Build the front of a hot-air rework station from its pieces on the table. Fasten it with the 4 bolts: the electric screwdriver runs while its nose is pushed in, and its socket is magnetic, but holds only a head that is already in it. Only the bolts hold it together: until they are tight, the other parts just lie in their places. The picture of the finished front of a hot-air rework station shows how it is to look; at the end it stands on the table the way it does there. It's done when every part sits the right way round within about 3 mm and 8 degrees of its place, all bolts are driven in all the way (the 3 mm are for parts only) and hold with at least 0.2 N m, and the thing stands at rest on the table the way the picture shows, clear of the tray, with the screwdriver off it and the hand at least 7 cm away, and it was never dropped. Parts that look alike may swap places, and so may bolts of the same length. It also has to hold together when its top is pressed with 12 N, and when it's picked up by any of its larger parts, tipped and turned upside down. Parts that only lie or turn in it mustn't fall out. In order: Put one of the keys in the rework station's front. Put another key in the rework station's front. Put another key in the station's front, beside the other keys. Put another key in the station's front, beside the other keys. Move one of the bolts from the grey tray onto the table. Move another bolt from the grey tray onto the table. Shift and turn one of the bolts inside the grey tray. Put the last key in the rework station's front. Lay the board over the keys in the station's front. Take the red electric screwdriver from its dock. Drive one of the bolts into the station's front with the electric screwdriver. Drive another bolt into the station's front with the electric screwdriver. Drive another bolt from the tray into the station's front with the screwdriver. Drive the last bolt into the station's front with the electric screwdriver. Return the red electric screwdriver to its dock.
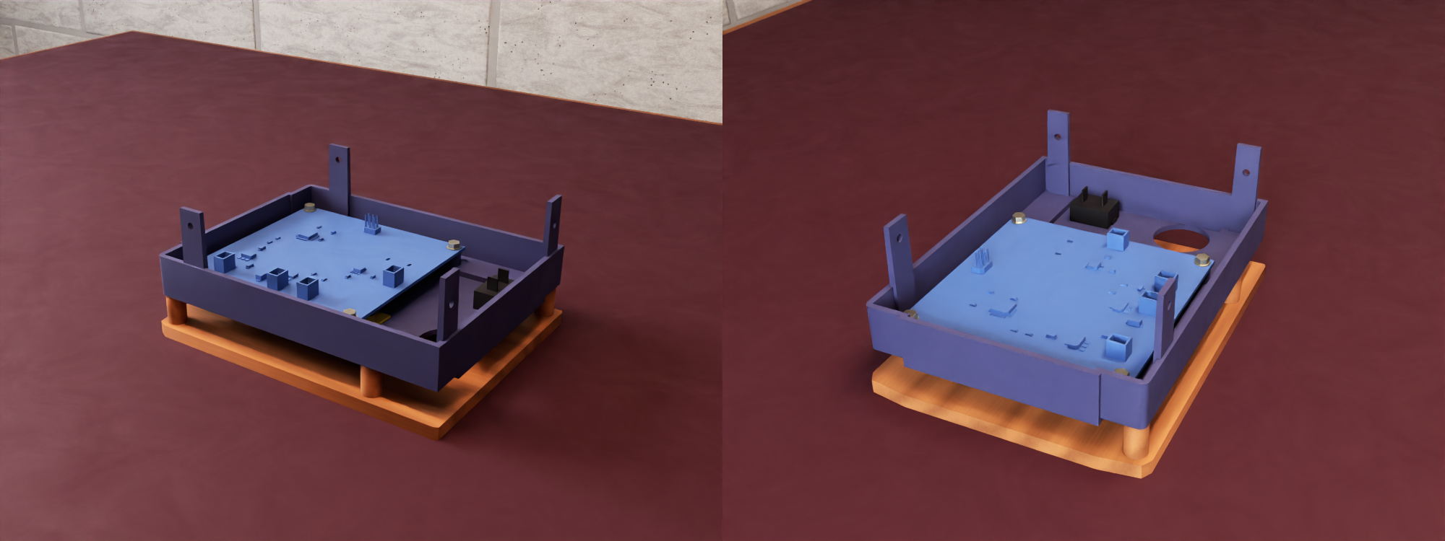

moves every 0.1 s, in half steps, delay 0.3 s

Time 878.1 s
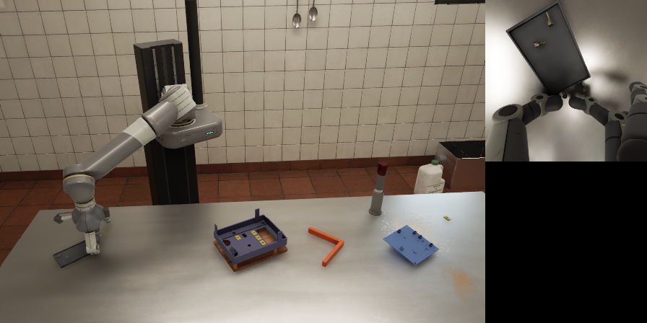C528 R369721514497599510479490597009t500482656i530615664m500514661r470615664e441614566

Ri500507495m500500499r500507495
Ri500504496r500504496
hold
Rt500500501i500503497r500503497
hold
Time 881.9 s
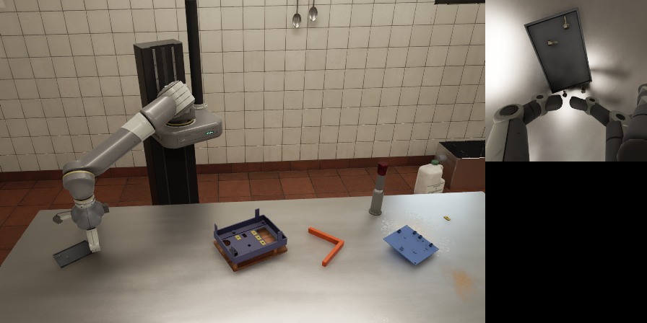C528 R369719514497600507454493588010t500482658i530624657m500516660r470625657e439609568

R499500498497478499500
R498500501498484501500e501498502
R501500502500492500500
hold
hold
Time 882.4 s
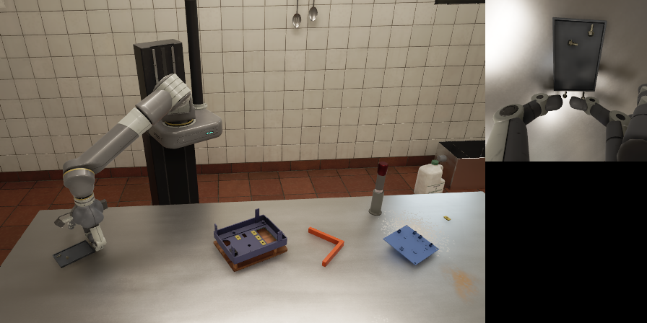C528 R368719514497600503432496573010t500482658i530625657m500516660r470625657e437605569

hold
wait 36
R502506499
R502512499
R500512500
R501510502
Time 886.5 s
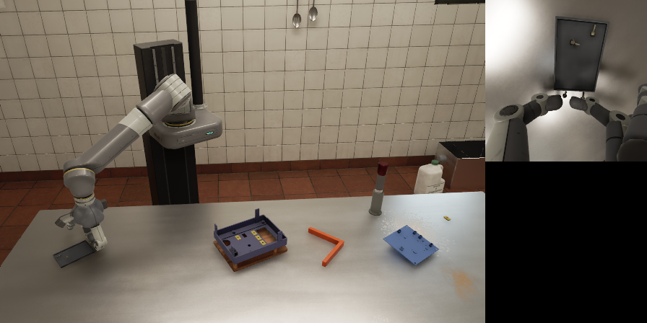C528 R368719514497600503431495572010t500482658i530625657m500516660r470625657e438606569

R501508502
R500508500
hold
hold
Rt500504500m500497501
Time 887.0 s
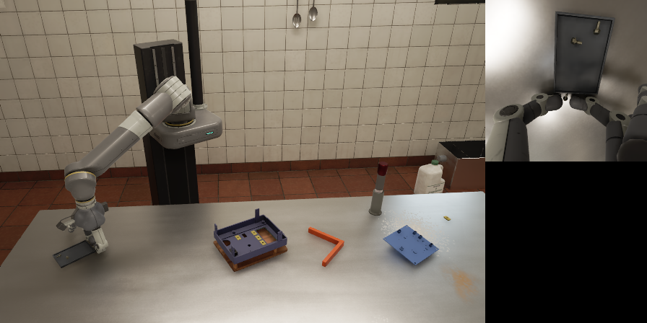C528 R369722514497600503431495572010t500482658i530625657m500515660r470625657e437607568

Rt500505500m500496501
Rt500505500m500495500
Rt500504500m500495500
Rt500500499i500499501m500498499r500499501
Ri500496504r500496503
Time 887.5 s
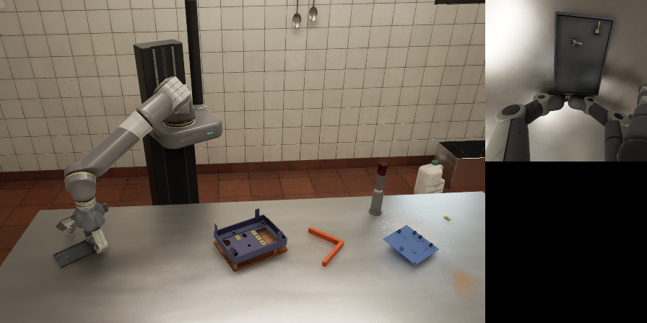C528 R368722514497600503431495572003t500486658i530625657m500512660r470625657e437607568

Ri500494505r500495504
Rr500495504
Rr500495504
Rt500501500i500497502
hold
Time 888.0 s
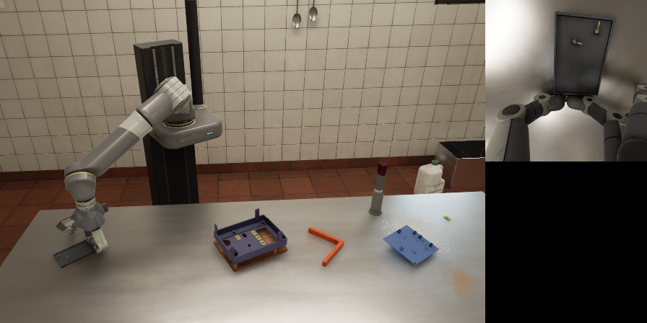C528 R368722514497600503431495572002t500486658i530619662m500511660r470620661e437607568

Ri500498502
Rr500499501
hold
hold
hold
